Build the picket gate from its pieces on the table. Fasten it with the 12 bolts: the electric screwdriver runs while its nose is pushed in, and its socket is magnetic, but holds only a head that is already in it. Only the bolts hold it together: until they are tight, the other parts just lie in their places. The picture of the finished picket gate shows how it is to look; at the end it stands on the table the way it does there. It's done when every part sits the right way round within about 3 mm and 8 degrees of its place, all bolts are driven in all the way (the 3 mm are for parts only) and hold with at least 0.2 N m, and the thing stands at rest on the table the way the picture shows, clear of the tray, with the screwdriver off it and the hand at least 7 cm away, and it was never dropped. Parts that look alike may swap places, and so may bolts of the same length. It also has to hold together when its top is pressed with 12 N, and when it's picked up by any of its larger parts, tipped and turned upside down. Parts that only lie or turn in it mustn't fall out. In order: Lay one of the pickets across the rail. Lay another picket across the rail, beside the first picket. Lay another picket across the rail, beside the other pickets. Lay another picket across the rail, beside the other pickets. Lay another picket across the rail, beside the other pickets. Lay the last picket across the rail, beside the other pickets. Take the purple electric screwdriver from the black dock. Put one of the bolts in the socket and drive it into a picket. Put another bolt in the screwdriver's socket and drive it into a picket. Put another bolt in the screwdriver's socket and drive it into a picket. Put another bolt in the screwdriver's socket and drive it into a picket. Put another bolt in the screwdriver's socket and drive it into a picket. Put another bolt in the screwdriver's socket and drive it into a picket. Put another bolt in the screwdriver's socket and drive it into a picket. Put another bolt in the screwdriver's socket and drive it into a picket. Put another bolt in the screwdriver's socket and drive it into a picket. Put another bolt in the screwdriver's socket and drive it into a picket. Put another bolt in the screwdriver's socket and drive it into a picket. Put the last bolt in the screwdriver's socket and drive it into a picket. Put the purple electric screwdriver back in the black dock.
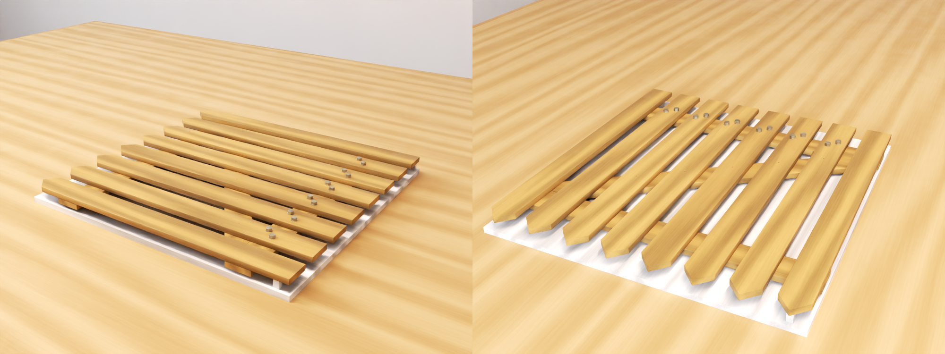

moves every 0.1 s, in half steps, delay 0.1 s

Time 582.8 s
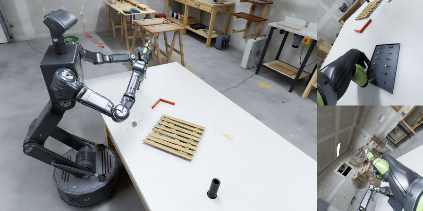C536 R477628583452492588588490547000t569593579i522541573m505535566r489533564l472542572e456675468 L464735652502600490438509578000t517464607i519441608m507456575r490459566l479461560e383680647

L497504497
L498506499
L500508497
L498508499
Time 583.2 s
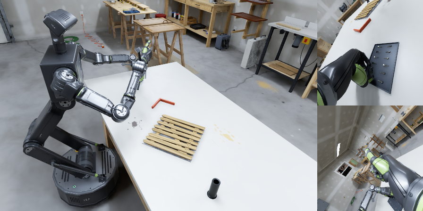C536 R477628583452492588588490547000t569593579i522541573m505535566r489533564l472542572e456675468 L464736652502600490438509578000t517464607i519441608m507456575r490459566l479461560e383680647

L497506497
L498496496
hold
L498496499t501501501
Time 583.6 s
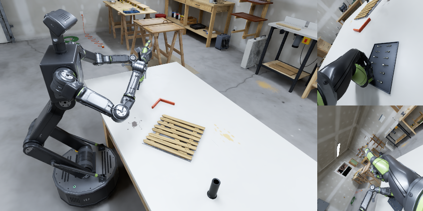C536 R477628583452492588588490547000t569593579i522541573m505535566r489533564l472542572e456675468 L464737652502600490438509578000t517464606i519441608m507456575r490459566l479461560e384680646

hold
Lt500501500
Lt500501500
hold
L498500499
L498502499
L498504496
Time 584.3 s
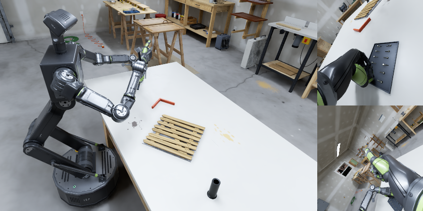C536 R477628583452492588588490547000t569593579i522541573m505535566r489533564l472542572e456675468 L464737652502600490438509578000t518464606i519441608m507456575r490459566l479461560e384680646

L498504496t500499501i500502500
Lt499496501i500505500
Lt500497501
Lt500498501i501505500
L498504496t500498501i500504500
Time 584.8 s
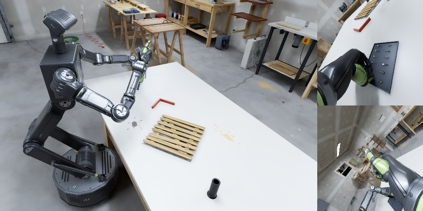C536 R477628583452492588588490547000t569593579i522541573m505535566r489533564l472542572e456675468 L464737652502600490438509578000t517461605i519445608m507456575r490459566l479461560e384680646

Li500501500
Lt500501500i500501499m499500499r500500499l500500499
Lt501498498i501503498m500500497r500500497l500500498
Lt501497498i501506497l501500497
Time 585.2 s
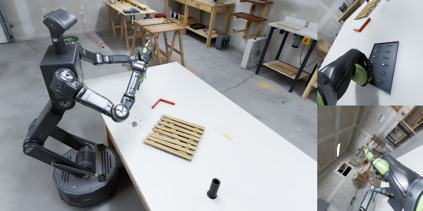C536 R477628583452492588588490547000t569593579i522541573m505535566r489533564l472542572e456675468 L464737652502600490438509578000t517460606i519447608m506456574r490459566l479461560e384680646

L497504497t501496498m500500497r500500497
Lt500498500i500503499m500500497r500500497l501500497
Lm500500497r500500497e508518484
L497502497m500500497r500500497l500500498
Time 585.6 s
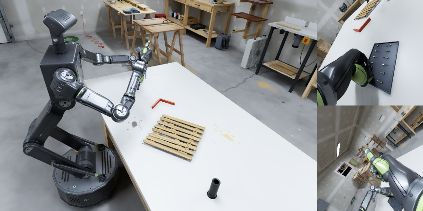C536 R477628583452492588588490547000t569593579i522541573m505535566r489533564l472542572e456675468 L464737652502600490438509578000t517460605i519448607m507456570r490460562l479461556e384682645

L497496497m500500497r500499498l500499498
L497488497t501499500m500500497r500499498
L497482497i500502499
L497480497t501500500i500500499m499500500r500499500
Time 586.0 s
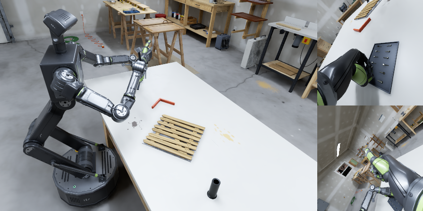C536 R477628583452492588588490547000t569593579i522541573m505535566r489533564l472542572e456675468 L464736652502600490438509578000t517461606i519448608m507456567r490459559l479460554e384682645

Lm500500502r500500501l500500501
Li500501500r500500502l500500502
Lt499499500m500500502
hold
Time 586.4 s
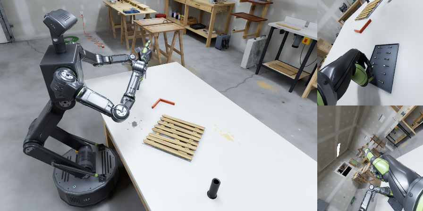C536 R477628583452492588588490547000t569593579i522541573m505535566r489533564l472542572e456675468 L463734652502600490438509578000t518461606i519448608m507456568r490459560l479460555e383682645

L500496497
Li500502499m500500501
hold
Lt500498499r500500501
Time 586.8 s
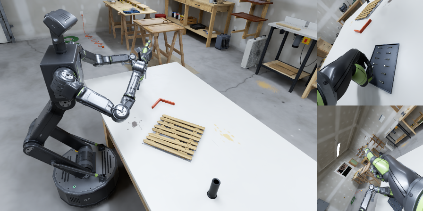C536 R477628583452492588588490547000t569593579i522541573m505535566r489533564l472542572e456675468 L464734652502600490438509578000t517461606i519448608m506456569r490459561l479460555e384682645

hold
L498496496498498499500
L499494494497496495500
L499488492493494486500
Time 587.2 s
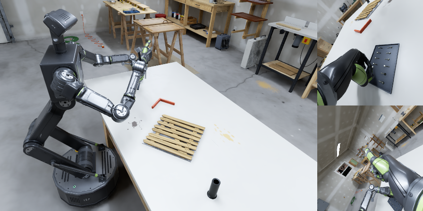C536 R477628583452492588588490547000t569593579i522541573m505535566r489533564l472542572e456675468 L464734652502599490438509578000t517461606i519448608m506457569r490459562l479460555e383682645

L497482487489490478500
L497480485487486471500
L498478483486486470500
L498478483484486469500
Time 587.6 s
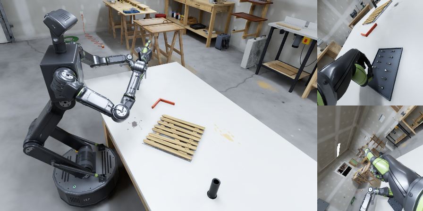C536 R477628583452492587588490547000t569593579i522541573m505535566r489533564l472542572e456675468 L464731650517597484435524572000t517461606i519448608m506457569r490459562l479460555e375686645

L500478482481486469500
L501478480478488469500
L501478480478488469500
L501478480477488471500
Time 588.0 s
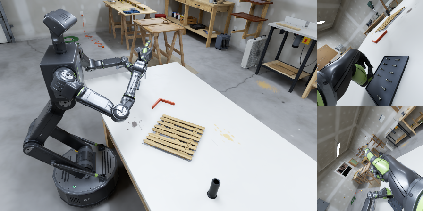C536 R477628583452492588588490547000t569593579i522541573m505535566r489533564l472542572e456675468 L465726646541588474436547561000t517461606i519448608m506457569r490459562l479460555e366692641

L502478478475490474500
L503476477472492474500t501498499
L503476477469490477500
L503478477468492482500
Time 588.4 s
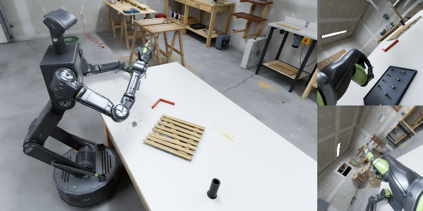C536 R477628583452492588588490547000t569593579i522541573m505535566r489533564l472542572e456675468 L467720641561569462445572543000t517461606i519448608m506457569r490459562l479460555e363701631

L506476474467492486500
L506476474464494491500e501520470
L506478471463494495500
L506480474463494498500
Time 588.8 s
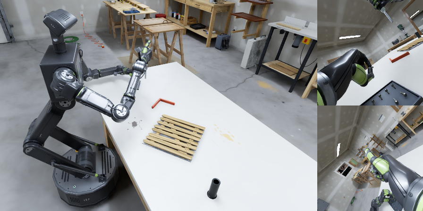C536 R477628583452492588588490547000t569593579i522541573m505535566r489533564l472542572e456675468 L469715635569552450451585519000t518461606i519448608m506457569r490459562l479460555e363706624

L506478474462494502500
L506480474464494506500
L504482473464494509500
L506484474466494511500
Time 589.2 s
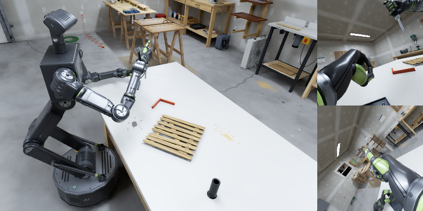C536 R477628583452492588588490547000t569593579i522541573m505535566r489533564l472542572e456675468 L470711631571540442449586496000t518461606i519448608m506457569r490459562l479460555e363709620

L506484474464494512500t500498499e483506486
L506484474465492515500
L505486475466492516500
L504486473468492517500
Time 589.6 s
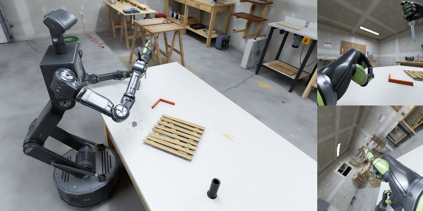C536 R477628583452492588588490547000t569593579i522541573m505535566r489533564l472542572e456675468 L472708625570530436442576472000t518461606i519448608m506457569r490459562l479460555e359710616

L504488473468492517500
L504486473468492517500
L504488473469490519500
L504488473471490520500
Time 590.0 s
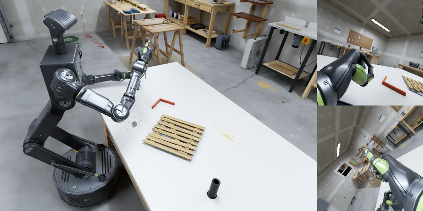C536 R477628583452492588588490547000t569593579i522541573m505535566r489533564l472542572e456675468 L473706620571523433435558451000t518461606i519448608m506457569r490459562l479460555e354710615

L506488471469490522500
L507488469469488522500
L508488468471488520500
L508488465471486520500
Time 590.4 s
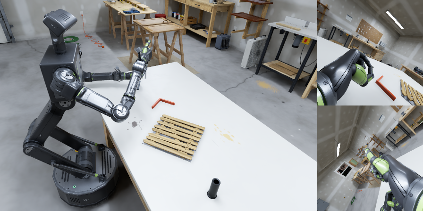C536 R477628583452492588588490547000t569593579i522541573m505535566r489533564l472542572e456675468 L475703613573518434432531433000t518461606i519448608m506457569r490459562l479460555e349703628

L506488464472486521500e527436584
Rr500501496 L506492461472484521500
L508492455474480520500
L509492445476478517500
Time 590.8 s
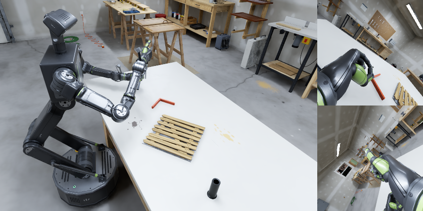C536 R477628583452492588588490547000t569593579i522541573m505535566r489533564l472542572e456675468 L477702607577516438436509423000t518461606i519448608m506457569r490459562l479460555e353694639

L513492430477478512500
L515494422480476502500
L519496417485476490500
L518500419489478478500
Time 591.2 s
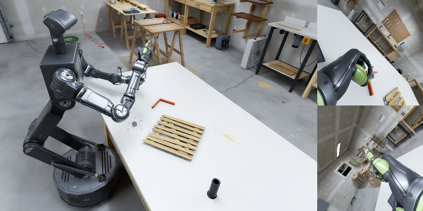C536 R477628583452492588588490547000t569593579i522541573m505535566r489533563l472542572e456675468 L481701591587510451452489413000t518461606i519448608m506457569r490459562l479460555e363706625

L515500425494482469500
L512500432498486465500
L513504440499490466500e518522419
L509504451498494470500e529508459
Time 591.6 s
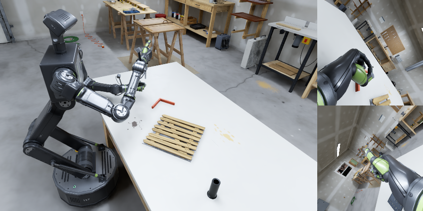C536 R477628582452492588588490547000t569593579i522541573m505535566r489533563l472542572e456675468 L485700578592492461461494408000t518460606i519448608m506457569r490459562l479460555e364714605

L505500468501496477500
L502498481501498486500e523498498
L501498493499500494500
hold
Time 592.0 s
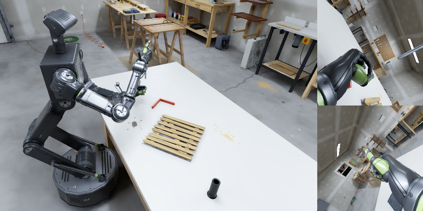C536 R477628582452492588588490547000t569593579i522541573m505535566r489533563l472542572e456675468 L487701570591476465464500407000t518460606i519448608m506457569r490459562l479460555e370715599

hold
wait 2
L497498500
Li500501500
hold
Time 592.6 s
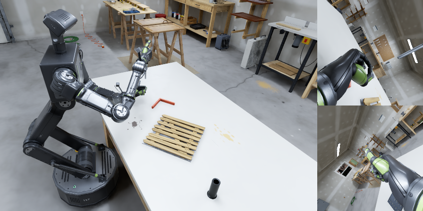C536 R477628582452492588588490547000t569593579i522541573m505535566r489533563l472542572e456675468 L487701570590476465463500407000t518460606i519448608m506457569r490459562l479460555e370715599

hold
hold
hold
Li500502499
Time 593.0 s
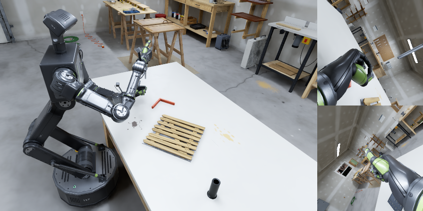C536 R477628582452492588588490547000t569593579i522541573m505535566r489533563l472542572e456675468 L487701570590476465463500407000t518460606i519448608m506457569r490459562l479460555e370715599

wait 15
R497498500
R499504502498506499500
R502512504498512499500
R504524508501522498500
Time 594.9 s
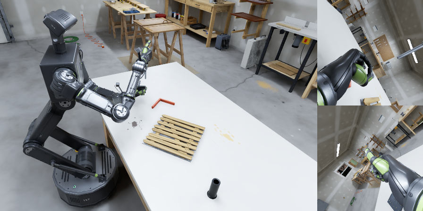C536 R477629583454493588588490546000t569593579i522541573m505535566r489533563l472542572e455676468 L487701570590476465463500407000t518460606i519448608m506457569r490459562l479460555e370715599

R505532509503530497500
R506538508503534497500
R509540505504536498500
R509540502503538500500
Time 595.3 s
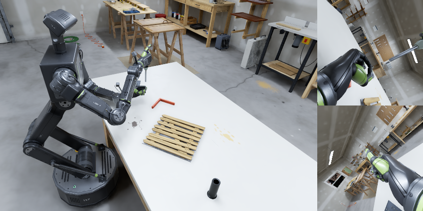C536 R480637585475491596596488524000t569593579i522541573m505535566r489533563l472542572e443693478 L487701570590476465463500407000t518460606i519448608m506457569r490459562l479460555e370715599

R507538501501536498500
R504530501501526498500
R502520501501516498500
R501510498500510500500
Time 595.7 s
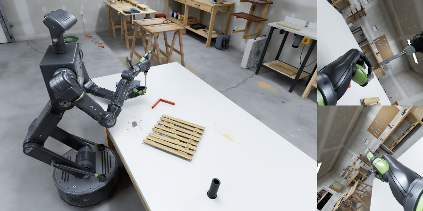C536 R483644585495490599599487503000t568593579i522541573m505535566r489533563l472542572e431703487 L487701570590476465463500407000t518460606i519448608m506457569r490459562l479460555e370715599

R498504499
hold
R497500500 L498496499
R498500499
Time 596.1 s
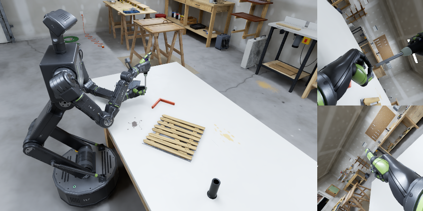C536 R483646585500489599599488499000t568593579i522541573m505535566r489533563l472542572e427705489 L487701570590476465463500407000t518460606i519448608m506457569r490459562l479460555e370715599

hold
hold
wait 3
Li501502498
hold
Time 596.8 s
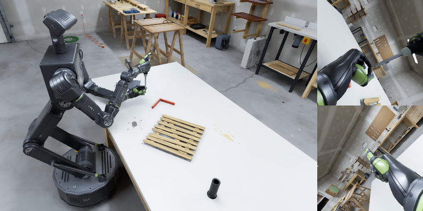C536 R483646585500489599599488499000t568593579i522541573m505535566r489533563l472542572e427705489 L487700570590476465463500407000t518460606i519448608m506457569r490459562l479460555e370715599

hold
Li500502499
hold
hold
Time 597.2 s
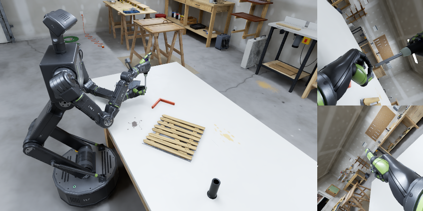C536 R483646585500489599599488499000t568593579i522541573m505535566r489533563l472542572e427705489 L487700570590476465463500407000t518460606i520448608m506456569r490459562l479460555e370715599

hold
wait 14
R498498499
R500502500
R500506500
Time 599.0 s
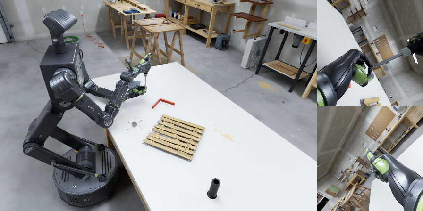C536 R483647585500489599599488499000t568593579i522541573m505535566r489533563l472542572e427705489 L487700570590476465463500407000t517460606i519448608m506456569r490459562l479460555e370715599

hold
hold
R497498500
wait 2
R498496499
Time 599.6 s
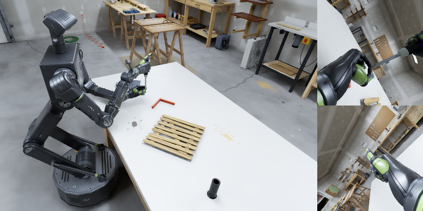C536 R484648585500489599599488499000t568593579i522541573m505535566r489533563l472542572e427705489 L487700570590476465463500407000t517460606i519448608m506456569r490459562l479460555e370715599

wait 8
R498498499
R498502499
R497506497
R497506497
R498504499
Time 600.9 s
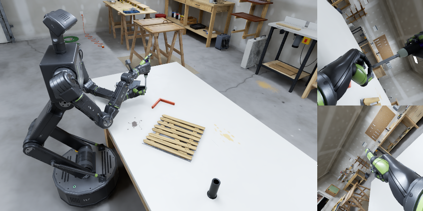C536 R484649585500489599599488499000t568593579i522541573m505535566r489533563l472542572e426705488 L487700570590476465463500407000t517460606i519448608m506456569r490459562l479460555e370715599

hold
hold
R497496500r500501496
R497492500
R497488497
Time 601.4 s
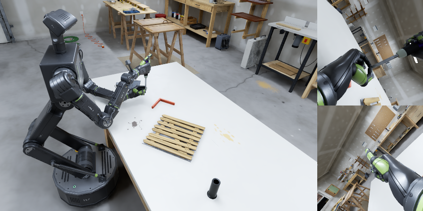C536 R484649585500490599599488499000t568593579i522541573m505535566r489532563l472542572e426705488 L487700570590476465463500407000t517461606i519448608m506456569r490459562l479460555e370715599

R497486497e512494495
R498484499i501501495
R498484499
R498486499
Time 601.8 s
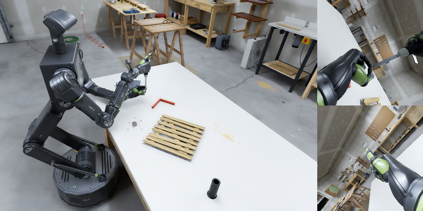C536 R484647585500489599599488499000t568593579i522540573m505535566r489532563l472542572e428704488 L487700570590476465463500407000t518461606i519448608m506456569r490459562l479460555e370715599

Li500501500
Li500502499
hold
hold
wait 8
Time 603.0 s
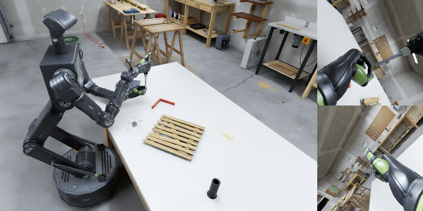C536 R484646585500489599599488499000t568593579i522540573m505535566r489532563l472542572e428704489 L487700570590476465463500407000t518460606i519449608m506456569r490459562l479460555e370715599

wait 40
Rr499502496
hold
hold
hold
hold
hold
hold
hold
R496494499 Lt500499500i500501499
R496488499498498499500 Lt500502500i500498499m500500502r500501501l500501501
R497480497 L497500500501500498500t500505500i499493500m500501503r500501503l500502503
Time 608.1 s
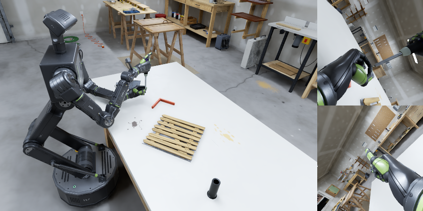C536 R484646585500489599599488499000t568593579i522540573m505535566r489532563l472542572e428704489 L487700570590476465463500407000t518460606i519449608m506456569r490459562l479460555e370715599

R497476497498498499500 L497500503504504498500t500506501i499492501m500501504r500501503
R496476499498496499500 L495500509508508499500t500502501i499496501m500500502l500500502
R496482499500494500500 L490500518514514501500m500499502r500500502l500500501
R496488499500494500500 L487504528520520501500t500499500l500500501
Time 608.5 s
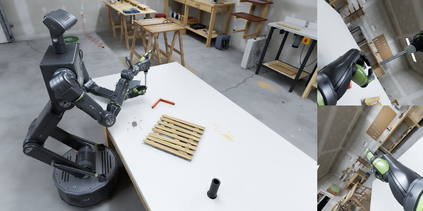C536 R483642585497489599599487501000t568593579i522540573m505535566r489532563l472542572e431702488 L486701571589476461461503408001t518465606i518442608m507457573r490460565l479461558e370715602

R496490499500492500500 L485506534524524502500
R496490499497492500500 L485506534526526506500
R497490497497494500500 L485504534526526509500
R495488496498494499500 L485504537526526509500
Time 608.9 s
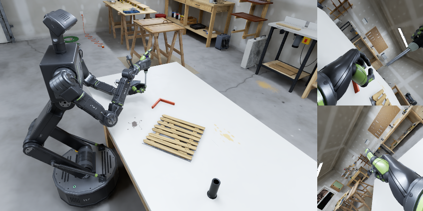C536 R483640585492490599599488507000t568593579i522540573m505535566r488532563l472542572e435700486 L483703577582487444446516418000t518464606i518442608m507456574r490460566l478461559e366709618

R495490496500492500500 L485504537525526510500
R495490496500492500500 L485504537524526512500
R495490496500492500500 L484504536523526513500
R495490496498494499500 L483506540524526515500
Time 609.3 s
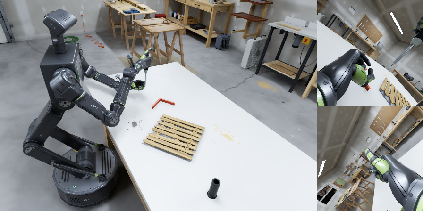C536 R482639585487489599599488512000t568593579i522540573m505535566r488532563l472542572e438698483 L480705585570505428430525434000t518464606i518442608m507456574r490460566l478461559e363699635

R495488496498494499500 L483510543526526516500
R495488496500492500500 L482512550524524517500
R497490495500492500500 L480514556526522519500
R497490495498494499500 L477518566526518519500
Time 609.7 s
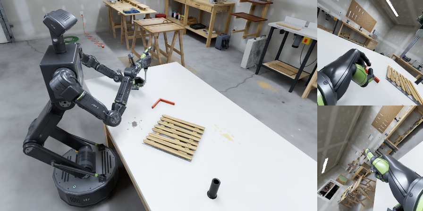C536 R481637585481489598598488517000t568593579i522540573m505535566r488532563l472542572e442694480 L475709596551529419414526455000t518464606i518442608m507456574r490460566l478461559e365677653

R495490496498494499500 L475522575526510522500
R495490496500492500500 L472524575525500523500
R494488495500492500500 L473522568522492523500
R494490495498492499500 L477520556519486524500
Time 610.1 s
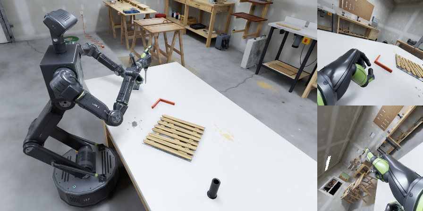C536 R480636585477489597597488522000t568593579i522540573m505535566r488532563l472542572e444692478 L470715610542549423409520464000t518464606i518442608m507456574r490460566l478461559e364663659

R495490496498494499500 L484514541513484521500
R498490496498494499500 L486512530510484519500
R497492497500494500500 L488510527510484519500e469534487
R495492496500494500500 L490510531511480522500
